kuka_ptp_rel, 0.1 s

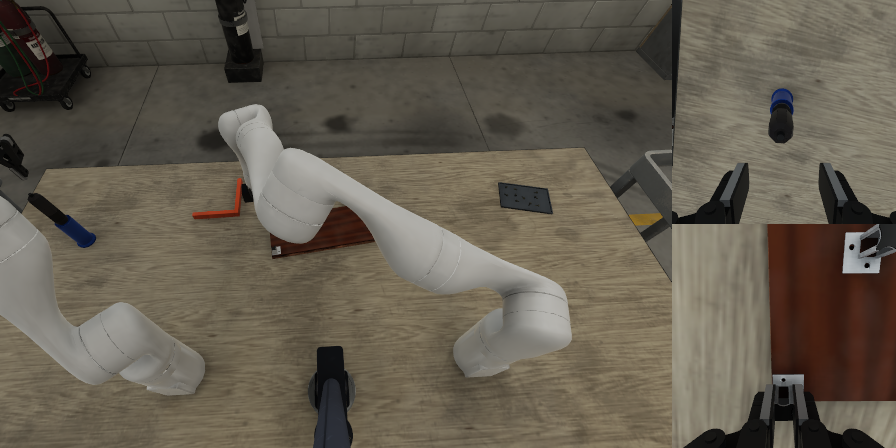R joints 72 64 52 66 -49 71 -106, 454 150 48, 0 0 -100, -99 -12 0, 12. L joints -37 26 10 77 -4 78 35, 419 667 286, 0 0 -100, 22 -98 0, 51. Camera -90 -4 813, 55 -3 -84, -5 -100 0

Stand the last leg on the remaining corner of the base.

R: PTP_REL {A1 0.03, A2 0.17, A3 0.00, A4 -0.35, A5 0.19, A6 0.23, A7 -0.09}
R: GRIP(0.0)
